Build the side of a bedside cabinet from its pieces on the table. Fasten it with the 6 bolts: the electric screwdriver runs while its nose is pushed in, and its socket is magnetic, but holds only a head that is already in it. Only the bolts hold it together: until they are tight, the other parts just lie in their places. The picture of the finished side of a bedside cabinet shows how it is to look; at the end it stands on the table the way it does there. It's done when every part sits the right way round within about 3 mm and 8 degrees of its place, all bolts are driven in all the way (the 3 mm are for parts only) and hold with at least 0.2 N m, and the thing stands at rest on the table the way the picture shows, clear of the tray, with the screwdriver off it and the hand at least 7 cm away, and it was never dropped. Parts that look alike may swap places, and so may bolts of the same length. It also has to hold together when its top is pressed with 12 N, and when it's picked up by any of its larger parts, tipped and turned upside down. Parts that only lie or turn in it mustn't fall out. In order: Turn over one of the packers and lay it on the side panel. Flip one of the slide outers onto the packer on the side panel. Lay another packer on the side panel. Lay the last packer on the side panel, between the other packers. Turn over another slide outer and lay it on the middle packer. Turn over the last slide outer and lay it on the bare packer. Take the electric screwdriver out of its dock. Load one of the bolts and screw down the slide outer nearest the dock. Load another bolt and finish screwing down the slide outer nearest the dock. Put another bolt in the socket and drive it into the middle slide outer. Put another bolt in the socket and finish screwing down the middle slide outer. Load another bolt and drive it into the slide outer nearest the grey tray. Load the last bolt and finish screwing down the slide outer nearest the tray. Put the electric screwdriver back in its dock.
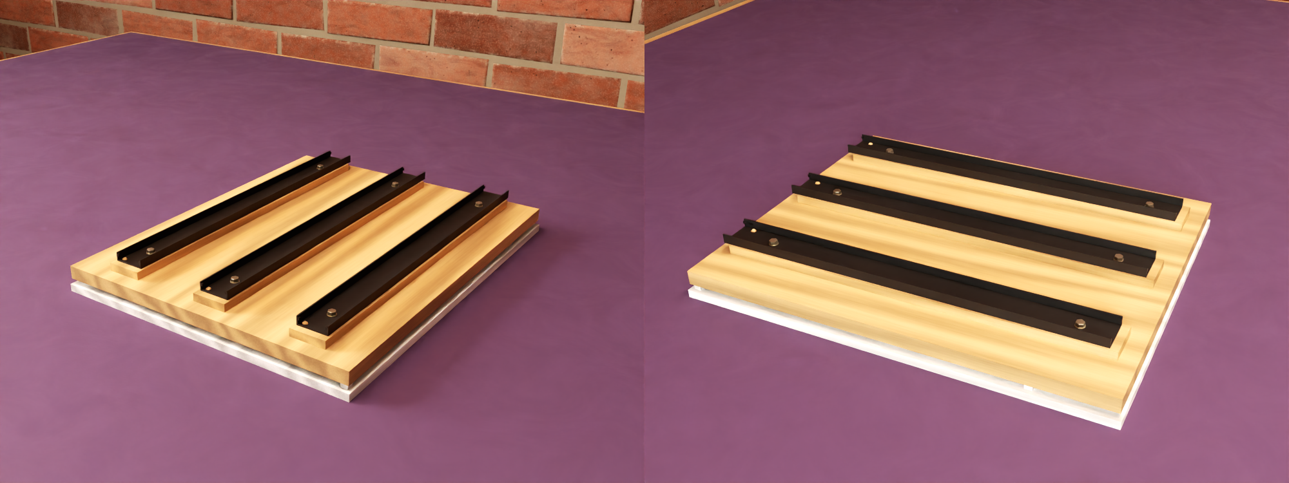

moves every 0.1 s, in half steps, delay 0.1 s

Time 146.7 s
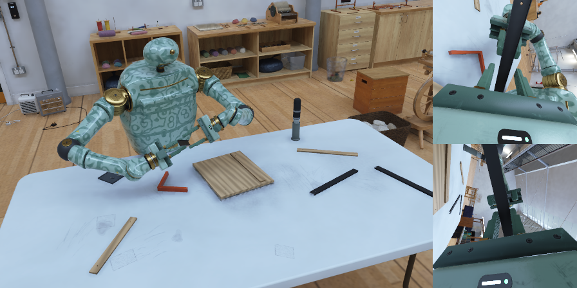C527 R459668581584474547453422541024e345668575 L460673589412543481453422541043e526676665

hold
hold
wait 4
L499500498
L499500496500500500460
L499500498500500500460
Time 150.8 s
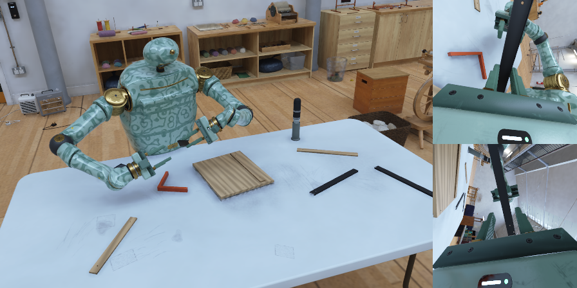C527 R442673572585474546453422541043e336664579 L459674589412543481453422541024e525677664

hold
hold
hold
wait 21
L505500504502500499500
L520502508509496491500
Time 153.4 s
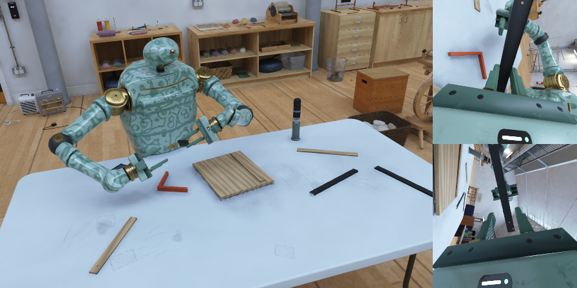C527 R440674571584474547453422541043e335664579 L459674589412543481453422541024e525677664

L542508515518492480500
L570514524526486467500
L593522532535480459500e544440525
L606526536537476452500
L610530538536474450500
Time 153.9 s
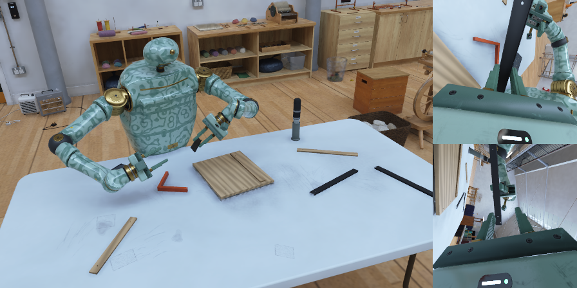C527 R440674570584474547453422541043e335663579 L474677593426565483433429521024e533667668

L611538537533470450500
L613540536530468449500
L610540535528468449500
L607540535523468450500
L603544533520468452500
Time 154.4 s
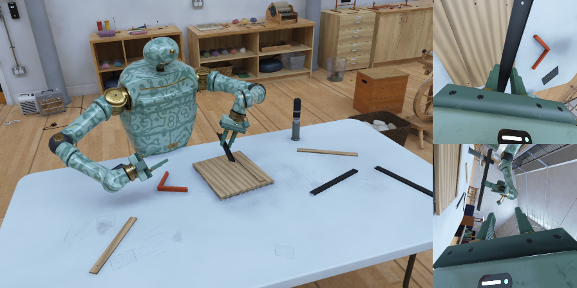C527 R440674571584474547453422541043e335663579 L503687603466594491408465481024e542651675

L589540530515472458500
L565530523510480469500
L540518516505488479500
L517508507502494489500
hold
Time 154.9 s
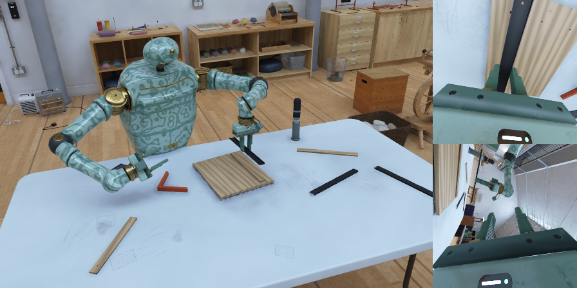C527 R440674571584474547453422541043e335663579 L524697610499600499409499458024e545646680

hold
hold
hold
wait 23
L501506502
L500522500e499520498
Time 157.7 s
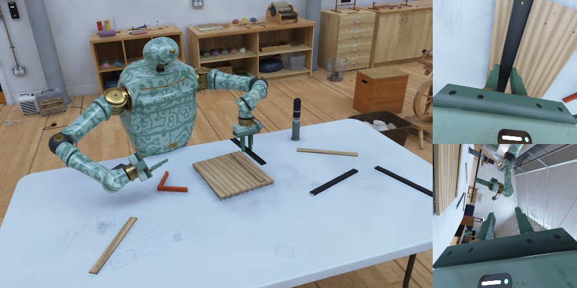C527 R440674571584474547453422541043e335663579 L525697610501600499410501457024e545646680

L500542500
L501562502503500500500
L501566502
L501556502
L501538502
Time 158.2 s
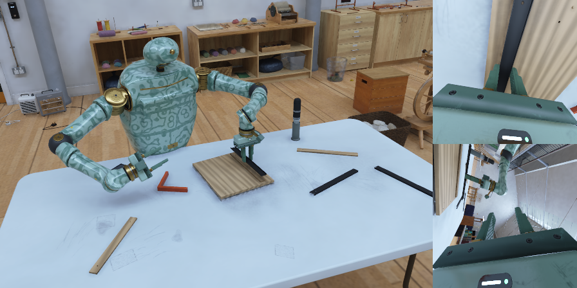C527 R440674571584474547453422541043e335663579 L525711610501600501410501457024e544654679

L501520502
L498510501
hold
hold
hold
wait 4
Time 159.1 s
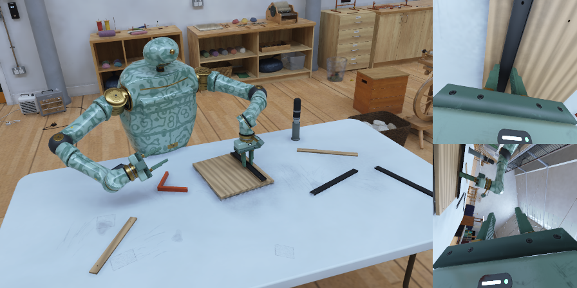C527 R440674571584474547453422541043e335663579 L525716610501600501410501457024e543657679

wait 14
L500500503499500498500
L500504503
L500506503
L501506502
L501504502
L500504500
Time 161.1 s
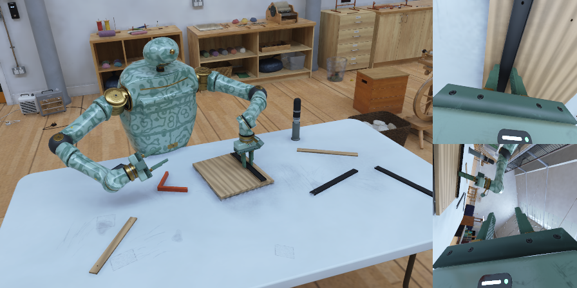C527 R440674571584474547453422541043e335663579 L525717610502600500410502457024e543658680

hold
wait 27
L498502501
L500500503
L500498503500500500517
hold
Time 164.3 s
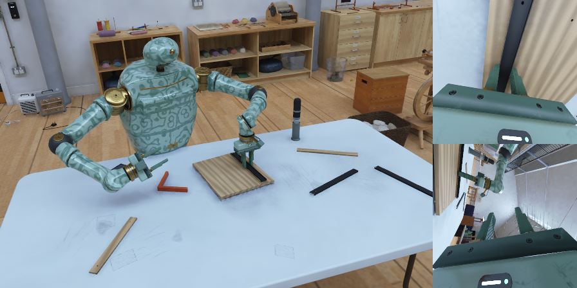C527 R440674571584474547453422541043e335663579 L525717610501600500410501457024e543658680

L500498500
hold
L498496501
L498490501
L500476500
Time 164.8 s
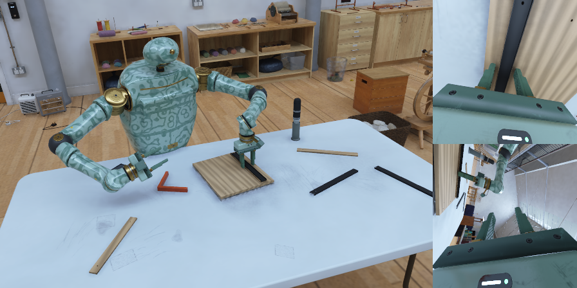C527 R440674571584474547453422541043e335663579 L525717610501600500410501457041e543658680

L500456500
L500438500
L501424502
L500426503
L500444503
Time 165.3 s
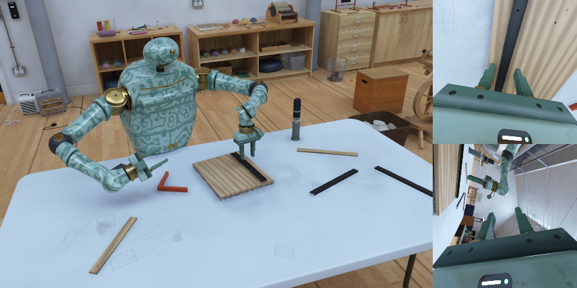C527 R440674571584474547453422541043e335663579 L525704610502600500410501457041e545650680

L500466500
L500486500
hold
hold
hold
hold
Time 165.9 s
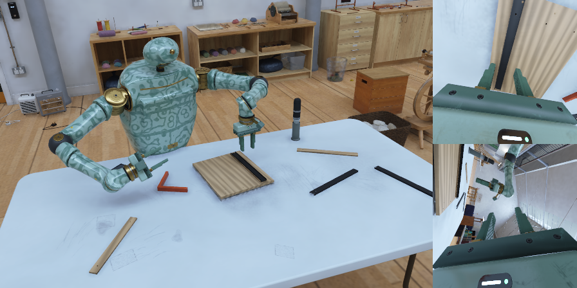C527 R440674571584474547453422541043e335663579 L525696610501600500410502457041e545645680

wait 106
R498500497494500502505
R491502487485502506500
R484506474468502510500
R479510459450502516500
R472516446437500518500
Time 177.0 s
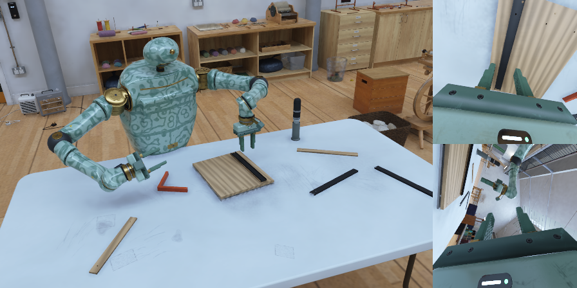C527 R438674568586483549457426551048e334661579 L525696610501600500410502457041e545645679

R465522436429498521500
R463524433427492524500
R466526434427486524500
R466528434430482525500
R461530434431476527500
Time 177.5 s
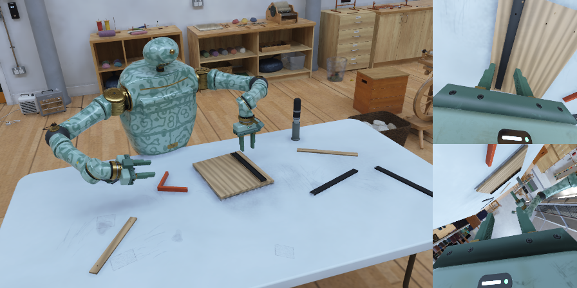C527 R430681552582532548463465586048e336655577 L525696610502600500410502457041e545645680

R459532434432470528500
R457532432435466529500
R458534429439462531500
R455534429443458533500e543472477
R455536429446454535500
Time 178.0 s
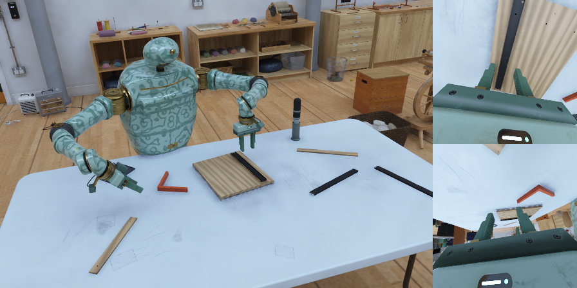C527 R418690533556576534442507581048e344650572 L525696610502600500410502457041e545645679

R458536429452450539500
R460536433455450541500
R461534434460450540500
R464528442468456537500
R476520458478468528500
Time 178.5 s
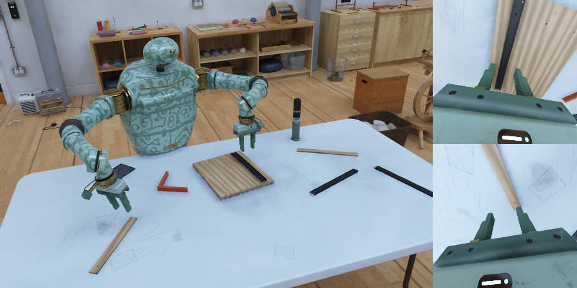C527 R406700514515598511410509542048e357644567 L525696610502600500410502457041e545645679

R486514476487480516500
hold
R500502500497498502500
hold
R501500502500500500500
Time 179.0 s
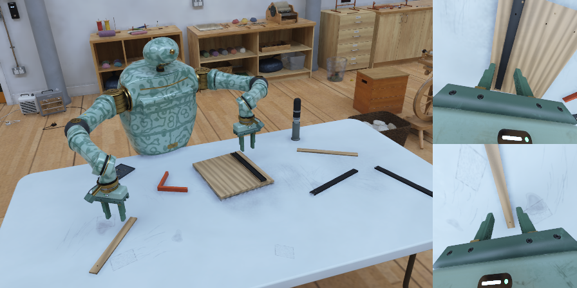C527 R402704507500600501404499526048e361643566 L525696610501600500410502457041e545645679

hold
hold
R498498501
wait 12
R501502502
R501512502
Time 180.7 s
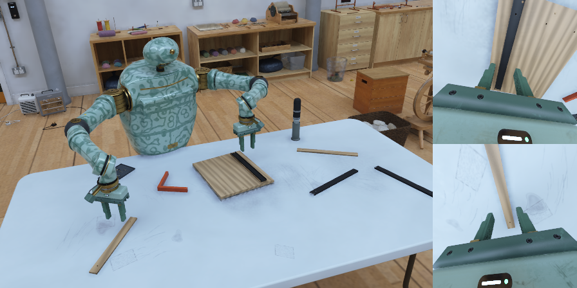C527 R402704507500600501404499526048e361643565 L525696610501600500410502457041e545645680

R500526500
R500544500
R498556501
R497560502
R497556502
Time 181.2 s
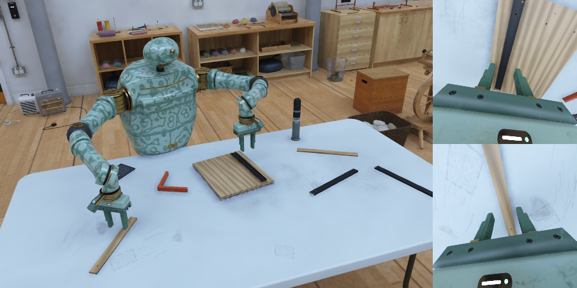C527 R402715507499600502404499527048e362648565 L525696610501600500410501457041e545645680

R500544503
R501530502
R500516500
R498506501
hold
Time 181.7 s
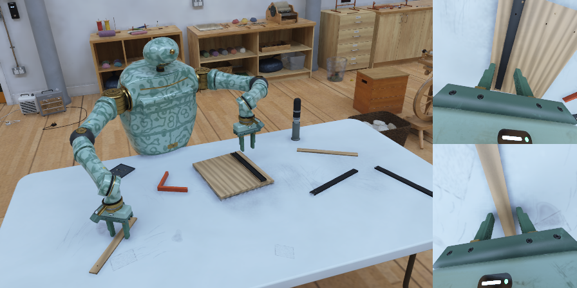C527 R402724507500600501404499527048e364653566 L525696610501600500410501457041e545645680

hold
R498498501500500500460
R498500501500500500460
R500500500500500500460
R500498500500500500490
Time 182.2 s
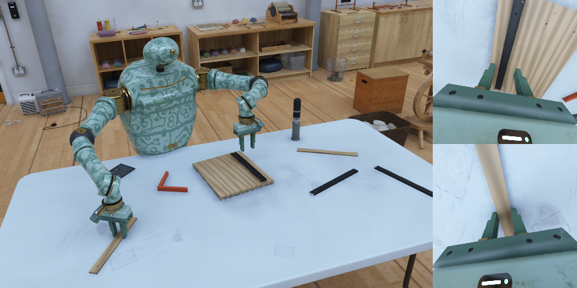C527 R402724507500600501404499527027e364653566 L525696610501600500410501457041e545645680

R500498500500500500490
R498500501500500500490
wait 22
R500496500
R498488501
R500474503500498500500
R503456505500494500500
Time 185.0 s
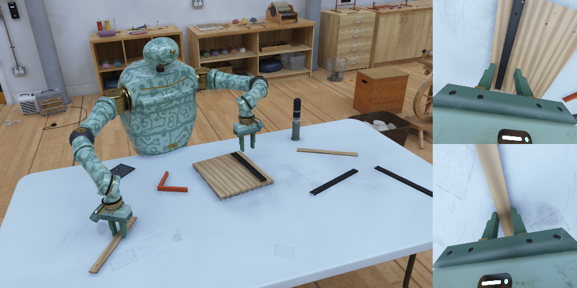C527 R402722507499600501404499526027e364653566 L525696610501600500410502457041e545645679

R511446509500486500500
R524448524500470500500
R536456538500452500500
R550466548500436500500
R559474556500426500500
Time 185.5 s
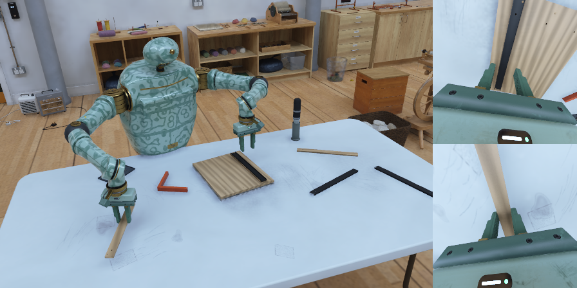C527 R408710513499600500400499498027e360647566 L525696610501600500410502457041e545645680

R563478558500422500500
R563478556502422499500
R562478557503422500500
R562478557501424502500
R562480557500424500500
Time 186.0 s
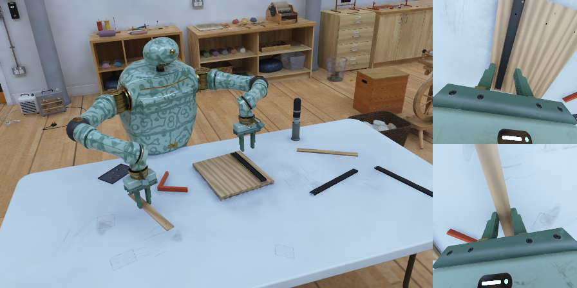C527 R424704527498600500427499431027e363642565 L525696610501600501410502457041e545645679

R559484556500422500500
R559486556502422499500
R560484558502424499500
R560486558500424500500e540478499
R560488558500422500500
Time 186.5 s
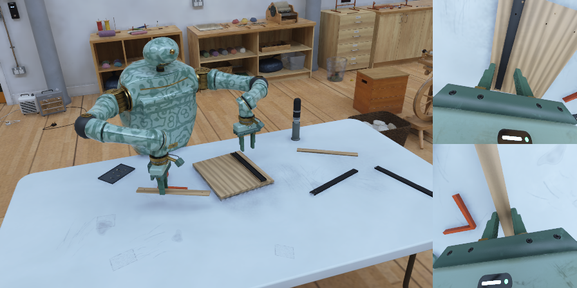C527 R442700542499600499492499400027e372638564 L525696610502600500410502457041e545645679

R562490557502422499500
R563490556502424499500
R561492555499424498500
R561494555499422498500
R561494555502422499500
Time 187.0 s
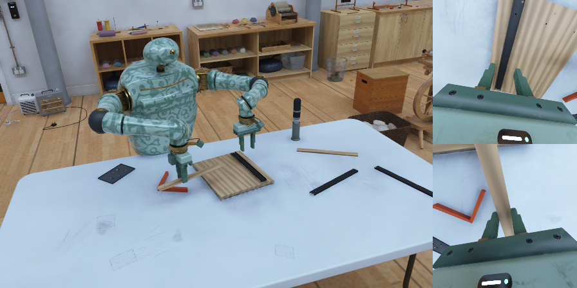C527 R459698557500600498561499421027e386634565 L525696610501600500410502457041e545646679

R562494557502424499500
R562498557500424500500
R561502555500422500500
R561502555500422500500
R560502554500424500500
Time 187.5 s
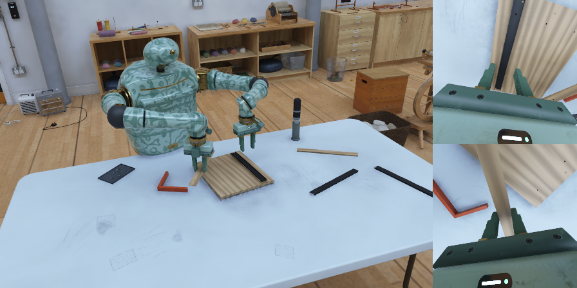C527 R477698572500600499599500483027e403632569 L525696610501600500410502457041e545646679

R559502549499428498500
R552500547500434497500
R538498537502450499500
R524498524500468500500
R511500512500484500500
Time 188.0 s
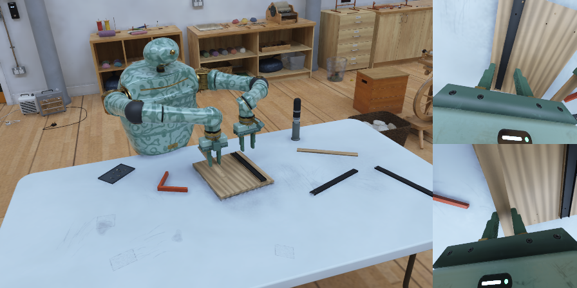C527 R491698584501600500592499540027e418631576 L525696610501600500410502457041e545646679

hold
R500498500
hold
hold
hold
hold
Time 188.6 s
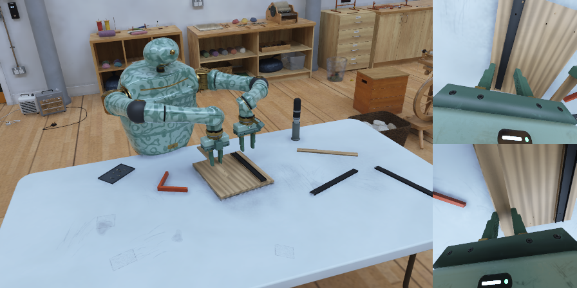C527 R492699585501600500590499544027e420631577 L525696610501600500410501457041e545646679

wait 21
R498506501
R498520501
R498538501499500498500
R498558504
R498566504
R498558501
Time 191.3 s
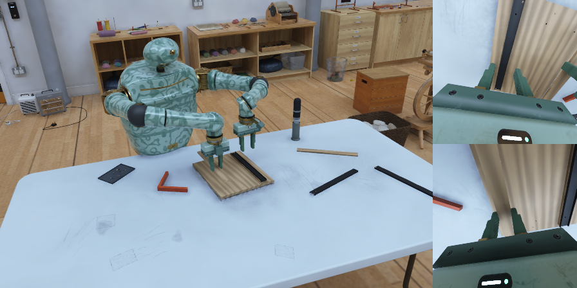C527 R492707586501600500590499544027e420636577 L525696610501600500410501457041e545646679

R500542500
R500524500
R500512500
hold
hold
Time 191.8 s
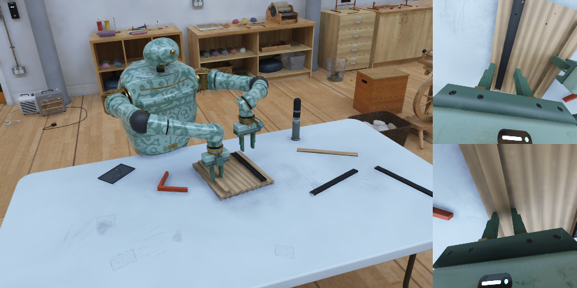C527 R492717585501600500590499543027e421642577 L525696610501600500410501457041e545646679

hold
hold
R498498501
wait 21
R500502500498502501500
R500506500
R500506500
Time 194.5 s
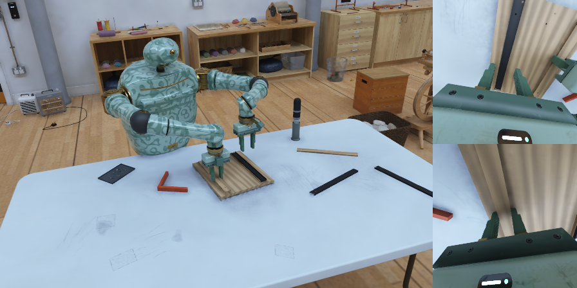C527 R492718585501600499590500543027e421642577 L525696610501600500410501457041e545646679

R500504500
R498504501
R498504501
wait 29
R500500503
R500500503498500501517
hold
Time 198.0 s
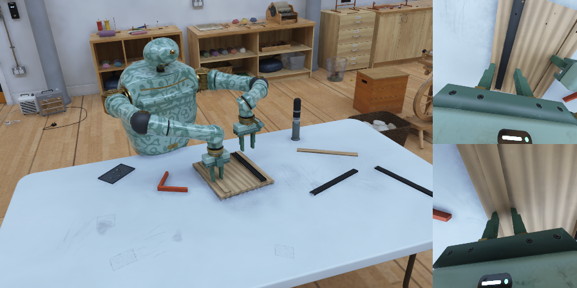C527 R492719585501600499590500543027e422643577 L525696610501600500410501457041e545646679

R500500500500500500500
R500498500
R498494501
R498488501
R500474500
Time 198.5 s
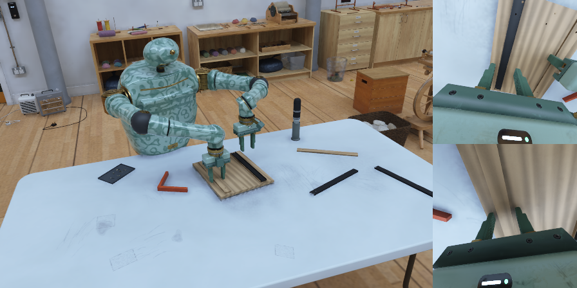C527 R492718586501600499590500543044e422643578 L525696610501600500410501457041e545646679

R498456501
R497438502
R498424501
R500428500
R500446500
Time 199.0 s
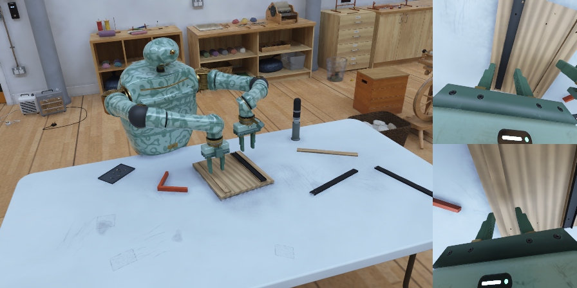C527 R492705586501600499590500543044e420635577 L525696610501600500410501457041e545646679

R500470500
R498488501
hold
hold
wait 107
B500501501
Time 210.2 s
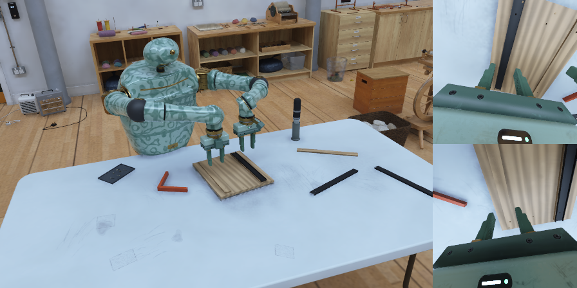C527 R492698586501600499590500543044e420630578 L525696610501600500410501457041e545646679

B502506504
B505514509
B509523514
B512531520
B513537524
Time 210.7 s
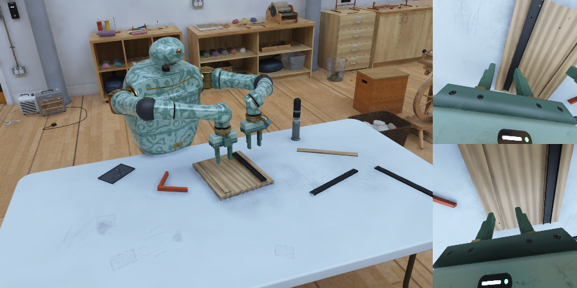C527 R503698590501600499589500546044e429630580 L536695616502600501411502454041e551646685

B515542527
B516546529
B516547530
B516546530
B515542527
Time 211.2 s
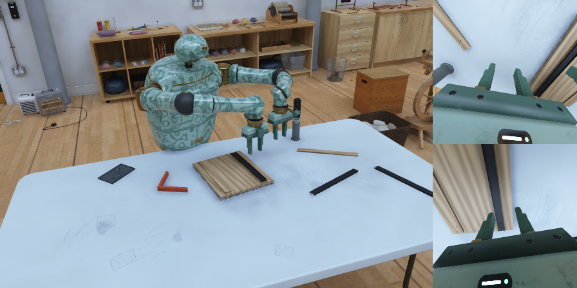C527 R539698609501600499583500555044e464630590 L568696639501600501417501445041e575646707

B513537523
R497498500 B511530519
B508521514
B505512508
B502505504
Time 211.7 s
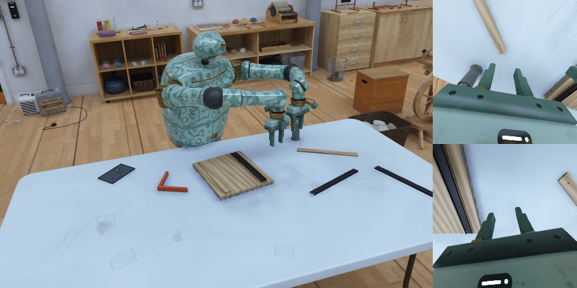C527 R562698624501600499579500561044e491630601 L589696656501600501421501439041e592646726

B502504503
B505507505
B508512508
B510516511
B512519513
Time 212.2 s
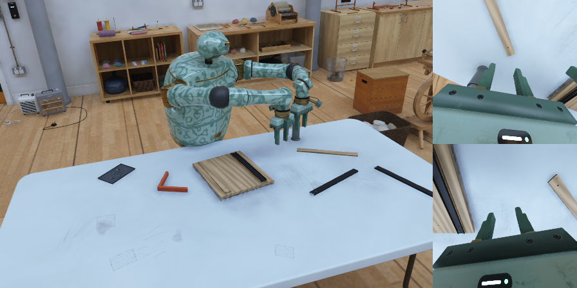C527 R568698628501600499578500563044e498630603 L595696660501600501422502437041e597646731

B514521516
B516524518
B518527519
B518529520
B518529521
